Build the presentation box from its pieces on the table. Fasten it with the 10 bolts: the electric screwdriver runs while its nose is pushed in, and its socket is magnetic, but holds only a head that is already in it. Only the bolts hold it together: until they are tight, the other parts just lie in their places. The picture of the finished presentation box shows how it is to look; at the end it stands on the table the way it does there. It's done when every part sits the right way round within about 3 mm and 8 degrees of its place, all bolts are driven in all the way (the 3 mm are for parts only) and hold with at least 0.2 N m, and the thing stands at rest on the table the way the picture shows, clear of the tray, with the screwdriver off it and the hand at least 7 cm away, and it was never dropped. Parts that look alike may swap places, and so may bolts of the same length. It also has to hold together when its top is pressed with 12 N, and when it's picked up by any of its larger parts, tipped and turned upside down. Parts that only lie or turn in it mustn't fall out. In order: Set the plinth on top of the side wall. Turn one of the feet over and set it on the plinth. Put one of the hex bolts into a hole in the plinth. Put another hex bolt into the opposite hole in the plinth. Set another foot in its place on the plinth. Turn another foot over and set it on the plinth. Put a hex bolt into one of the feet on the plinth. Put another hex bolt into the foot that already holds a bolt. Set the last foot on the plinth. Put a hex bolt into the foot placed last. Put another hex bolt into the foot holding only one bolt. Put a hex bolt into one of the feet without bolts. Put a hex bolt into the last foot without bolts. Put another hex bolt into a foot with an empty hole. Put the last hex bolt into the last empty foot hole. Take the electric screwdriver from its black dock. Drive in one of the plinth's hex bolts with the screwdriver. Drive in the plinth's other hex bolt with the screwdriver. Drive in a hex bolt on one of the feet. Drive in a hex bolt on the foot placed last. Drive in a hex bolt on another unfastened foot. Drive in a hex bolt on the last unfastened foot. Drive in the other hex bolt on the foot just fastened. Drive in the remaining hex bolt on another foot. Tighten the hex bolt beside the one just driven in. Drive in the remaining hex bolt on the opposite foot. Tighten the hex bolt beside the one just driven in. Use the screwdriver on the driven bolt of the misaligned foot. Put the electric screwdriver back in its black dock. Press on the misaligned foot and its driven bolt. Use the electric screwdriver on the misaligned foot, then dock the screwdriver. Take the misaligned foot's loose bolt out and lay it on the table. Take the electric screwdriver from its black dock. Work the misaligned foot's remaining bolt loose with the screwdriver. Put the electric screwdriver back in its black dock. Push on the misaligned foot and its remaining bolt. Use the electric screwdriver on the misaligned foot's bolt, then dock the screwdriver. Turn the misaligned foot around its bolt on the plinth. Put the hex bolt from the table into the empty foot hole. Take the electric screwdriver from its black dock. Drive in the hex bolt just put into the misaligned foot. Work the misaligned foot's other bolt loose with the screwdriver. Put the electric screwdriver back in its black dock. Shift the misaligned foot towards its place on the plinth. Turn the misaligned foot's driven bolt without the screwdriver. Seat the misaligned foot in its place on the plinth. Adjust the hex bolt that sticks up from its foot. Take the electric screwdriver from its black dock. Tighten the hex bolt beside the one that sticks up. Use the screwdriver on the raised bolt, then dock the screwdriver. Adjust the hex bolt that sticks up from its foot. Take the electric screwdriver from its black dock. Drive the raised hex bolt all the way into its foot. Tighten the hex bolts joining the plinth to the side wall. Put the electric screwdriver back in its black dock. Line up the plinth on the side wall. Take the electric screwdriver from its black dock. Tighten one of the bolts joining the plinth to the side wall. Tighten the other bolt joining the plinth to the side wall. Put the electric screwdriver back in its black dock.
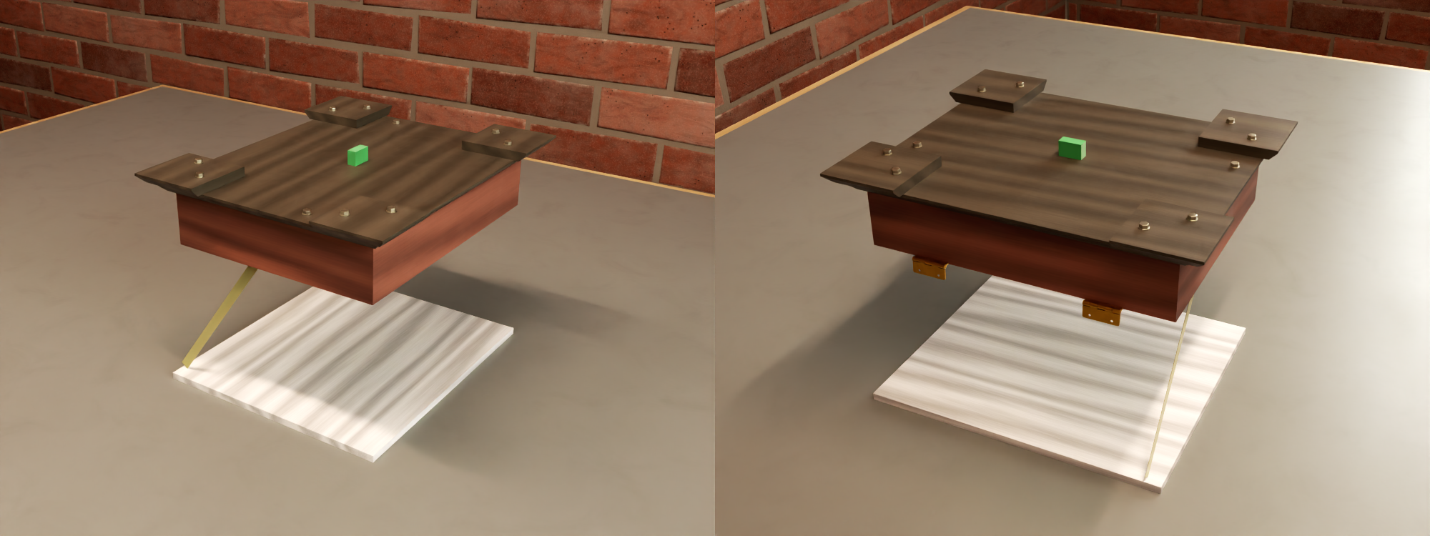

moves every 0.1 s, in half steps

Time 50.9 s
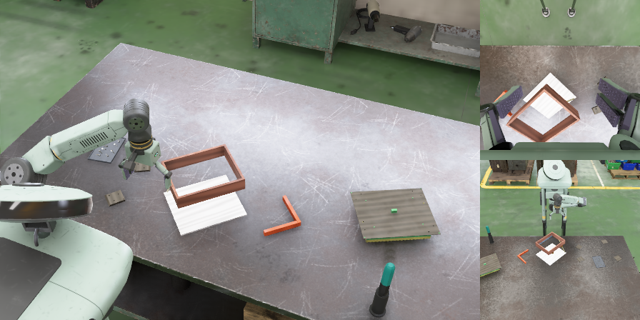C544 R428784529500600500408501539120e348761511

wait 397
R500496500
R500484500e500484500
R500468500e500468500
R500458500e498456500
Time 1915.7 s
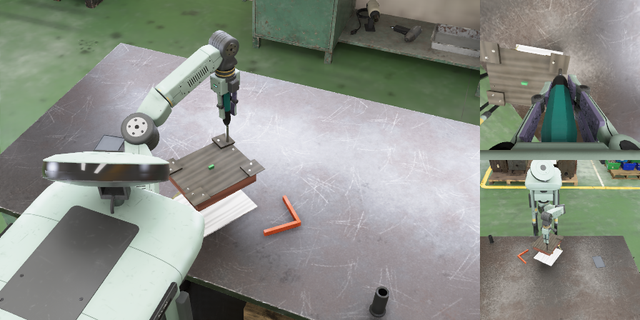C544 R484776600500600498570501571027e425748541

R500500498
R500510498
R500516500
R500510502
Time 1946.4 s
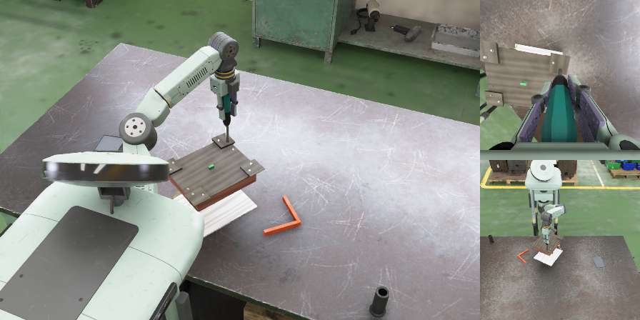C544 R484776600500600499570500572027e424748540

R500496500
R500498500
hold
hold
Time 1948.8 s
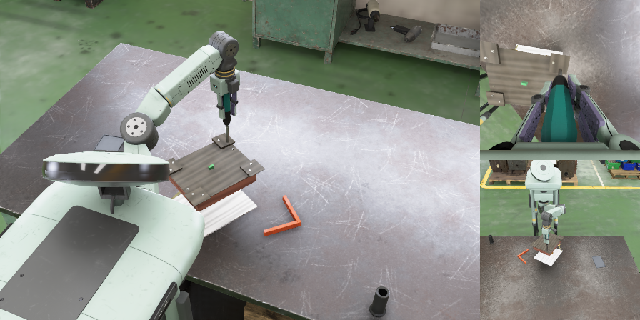C544 R484776600500600499570501571027e425748540

hold
hold
hold
hold
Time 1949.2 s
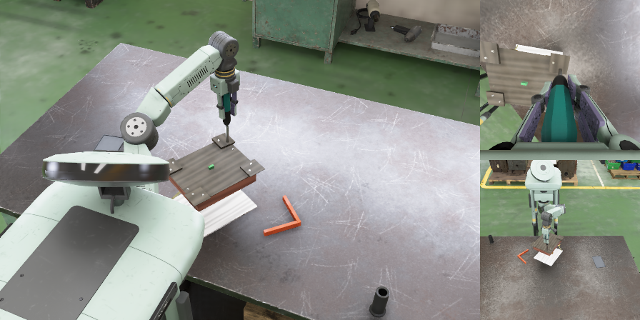C544 R484776600500600499570501571027e425748540

hold
hold
hold
hold
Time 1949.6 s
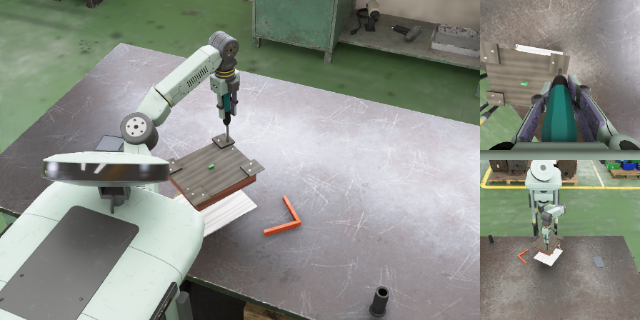C544 R484776600500600499570501571027e425748540

hold
hold
hold
hold
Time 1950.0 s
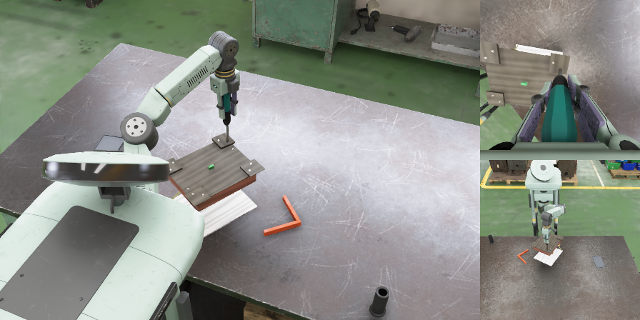C544 R484776600500600499570501571027e425748540

hold
hold
hold
hold
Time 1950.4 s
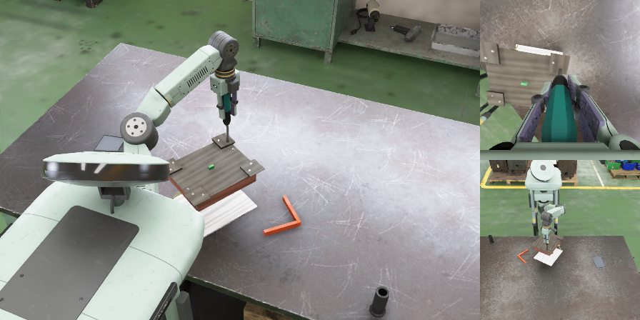C544 R484776600500600499570501571027e425748540

hold
hold
hold
hold
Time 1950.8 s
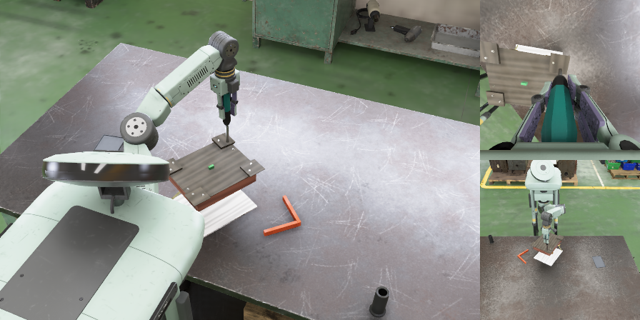C544 R484776600500600499570501571027e425748540

hold
hold
hold
R500500500
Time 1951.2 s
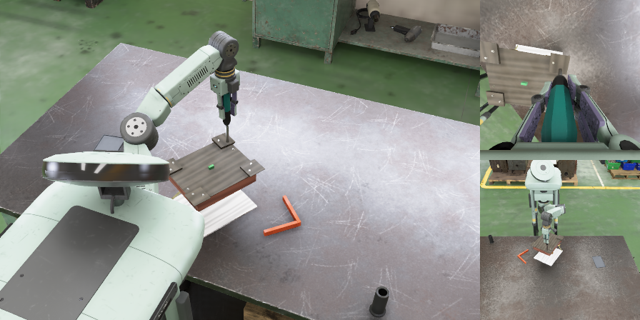C544 R484776600500600499570501571027e425748540

R500512500
R500520500
R500506500
R500488500
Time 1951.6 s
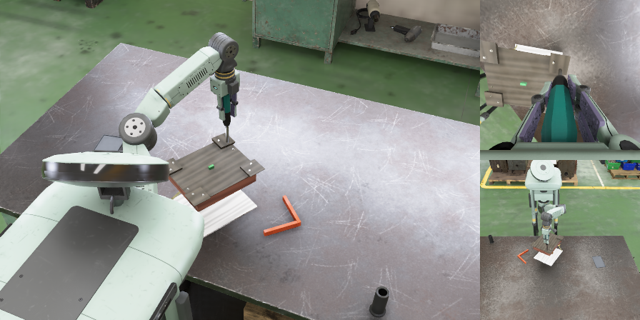C544 R484777600500600499569500572027e424748540

hold
R500498500
hold
R500500500
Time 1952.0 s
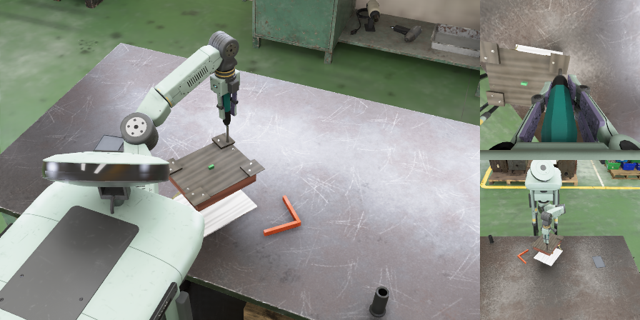C544 R484776600500600499570501571027e425748540

R500512500
R500520500
R500506500
R500488502
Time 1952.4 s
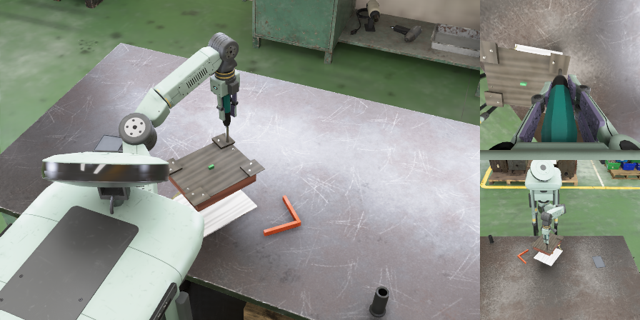C544 R484777600500600499569500572027e424748540

hold
R500498500
hold
R500502498
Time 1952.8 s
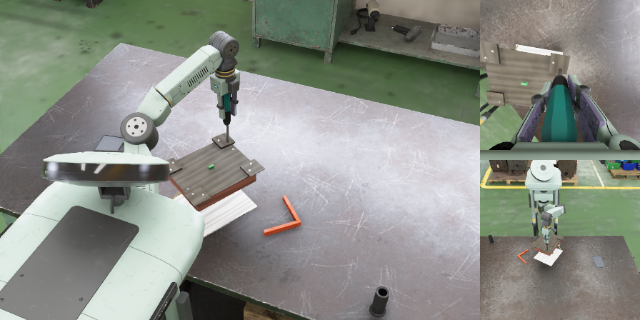C544 R484776600500600499570501571027e425748540

R500514500
R500522500
R500508502
R500490502
